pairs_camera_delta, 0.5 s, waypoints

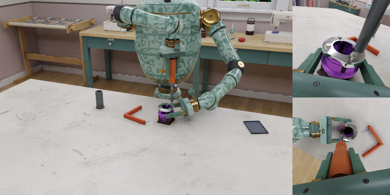R 120 -121 1410, 2 91 41, -92 17 -34, 34. L 100 70 1474, -97 24 1, -9 -40 91, 80. Base. Camera 705, -1 -92 -40

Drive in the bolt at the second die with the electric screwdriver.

R: position x=+0 y=+3 z=-1 rotation rx=-0.1 ry=+0.0 rz=+0.0 grip=-33 | L: position x=+0 y=+0 z=+0 rotation rx=-0.1 ry=-0.1 rz=+0.0 grip=-12 | base forward=+0 left=+0 turn_left=+0.0
